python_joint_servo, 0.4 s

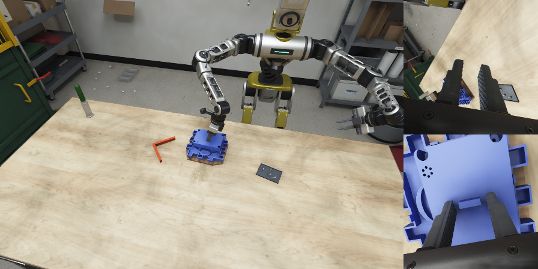R joints 93 43 -117 80 -96 76 136, 504 -328 78, -2 -27 -96, -99 11 -1, 40. L joints 86 40 -78 47 -58 114 134, 493 271 245, -41 -56 -72, 74 25 -62, 21. Torso joints 397. Base. Camera 1384 -214 983, -69 -12 -71, -17 99 0
right.servo_j([1.620, 0.742, -2.034, 1.400, -1.672, 1.333, 2.379])
right.gripper.move(0.040)
left.servo_j([1.493, 0.699, -1.359, 0.816, -1.009, 1.982, 2.332])
left.gripper.move(0.021)
torso.move(0.397)
base.move(0.000, 0.000, 0.000)

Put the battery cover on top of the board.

right.servo_j([1.623, 0.740, -2.032, 1.401, -1.671, 1.337, 2.382])
right.gripper.move(0.042)
